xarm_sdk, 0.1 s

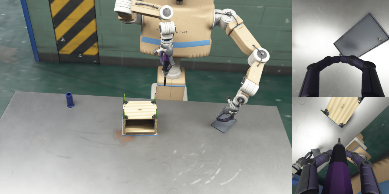R 301 -58 385, -5 5 -100, -78 -63 1, 26, tips 0 -26 145, 0 17 146. L 381 288 61, -12 -30 -95, -22 94 -27, 0, tips 0 7 130, 0 -6 130. Base. Camera 1726 -138 1416, -75 -1 -66, -4 100 3
right.set_servo_cartesian([301.2, -57.8, 385.4, 179.5, 3.8, -51.1])
right.set_gripper_position(177)
right.move_thumb(0.0, -25.5, 145.5)
right.move_index(0.0, 17.4, 145.8)
left.set_servo_cartesian([381.5, 288.5, 61.4, -164.4, -10.2, -169.4])
left.set_gripper_position(0)
left.move_thumb(0.0, 7.1, 129.8)
left.move_index(0.0, -6.3, 130.5)
base.move(0.0, 0.0, 0.0)

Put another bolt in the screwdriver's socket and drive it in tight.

right.set_servo_cartesian([287.2, -39.8, 392.4, 179.4, 4.5, -55.1])
right.set_gripper_position(74)
right.move_thumb(0.0, 0.8, 134.5)
right.move_index(0.0, -20.5, 122.9)
left.set_servo_cartesian([377.9, 278.8, 66.8, -155.8, -12.0, -167.0])
left.set_gripper_position(2)
left.move_thumb(0.0, 4.4, 128.3)
left.move_index(0.0, -1.8, 127.9)
base.move(0.0, 0.1, 0.0)
